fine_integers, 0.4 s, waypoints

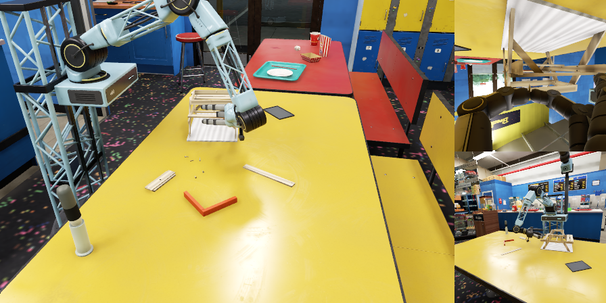R 637 56 134, -41 86 -30, -91 -41 5, 0, tips 0 -13 158, 30 110 168, 0 9 160, -30 111 168. Base. Camera 826 -1326 729, -12 86 -49, 99 14 -1
63676,5557,13370,-17764,11882,13436,0,0,-1307,15779,3034,11036,16794,0,915,16026,-3034,11057,16781,0,0,0

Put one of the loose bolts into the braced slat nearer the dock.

65601,8208,12892,-17299,10379,13993,0,0,-1118,15678,3034,11037,16736,0,673,15920,-3034,11050,16788,3,9,0
